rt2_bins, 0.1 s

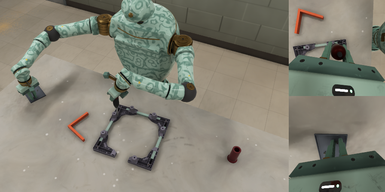R 598 -484 15, 0 0 -100, 98 -18 0, 13. L 499 33 173, -11 -42 -90, -97 25 -1, 32. Base. Camera 1201 548 1134, -60 -30 -74, -44 90 0

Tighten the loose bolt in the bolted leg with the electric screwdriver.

0 128 128 130 128 128 128 225 128 129 128 128 128 128 205 128 128 128
